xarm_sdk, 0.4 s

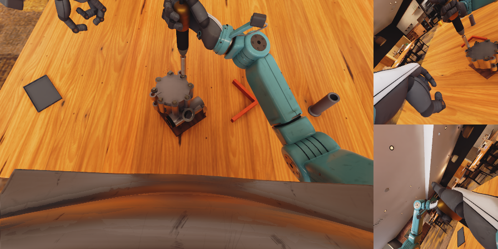R 456 72 353, -50 82 28, 87 49 10, 0, tips 68 94 79, 21 41 84, 5 34 75. L 541 278 259, 1 0 -100, -66 75 0, 8, tips 18 -30 107, 18 -64 108, 7 -43 74. Base. Head 3 66. Camera 122 3 594, 40 2 -92, 4 -100 0
right.set_servo_cartesian([455.9, 72.0, 352.8, 20.6, -72.6, -80.3])
right.set_gripper_position(0)
right.move_thumb(67.6, 94.2, 79.1)
right.move_index(21.1, 41.2, 84.4)
right.move_middle(4.8, 33.9, 75.0)
left.set_servo_cartesian([541.5, 278.2, 258.5, -179.8, 0.3, -138.8])
left.set_gripper_position(73)
left.move_thumb(17.9, -30.3, 106.6)
left.move_index(17.9, -63.8, 107.7)
left.move_middle(6.6, -43.2, 74.3)
base.move(0.0, 0.0, 0.0)
head.move(2.5, 66.4)

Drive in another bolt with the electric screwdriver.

right.set_servo_cartesian([455.6, 72.7, 344.6, 21.0, -72.9, -80.7])
right.move_thumb(64.4, 95.9, 79.7)
right.move_index(21.3, 41.1, 77.9)
right.move_middle(4.8, 36.4, 68.1)
left.set_servo_cartesian([541.3, 278.2, 258.6, -179.8, 0.3, -138.8])
left.move_thumb(17.9, -30.0, 105.8)
left.move_index(17.9, -63.7, 107.6)
left.move_middle(6.6, -43.2, 74.4)
